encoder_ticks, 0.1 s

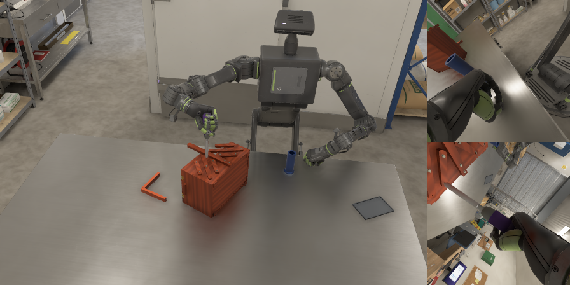R joints 90 44 -51 40 -55 82 28, 670 -332 1164, 89 39 -24, -44 88 -19, 0, tips 35 62 103, 20 35 71, 6 35 70, -9 31 65, -21 37 54. L joints 19 37 -30 111 79 -87 -53, 333 131 760, -11 -3 -99, 9 99 -4, 0, tips 18 -40 105, 19 -53 107, 7 -45 62, -10 -42 56, -22 -42 51. Torso joints 367. Base. Camera 1958 -255 2090, -80 -4 -60, -7 100 1
3073,2548,1470,2507,1417,2983,2369,0,35,62,103,20,35,71,6,35,70,-9,31,65,-21,37,54,2262,2469,1712,3306,2942,1057,1450,0,18,-40,105,19,-53,107,7,-45,62,-10,-42,56,-22,-42,51,367,0,0,2048

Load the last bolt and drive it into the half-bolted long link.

3075,2547,1469,2506,1415,2985,2371,0,34,64,103,21,46,55,6,44,58,-10,42,51,-20,38,55,2284,2474,1721,3333,2962,1033,1487,0,19,-44,103,19,-50,105,7,-45,62,-10,-42,56,-21,-42,51,367,0,0,2048
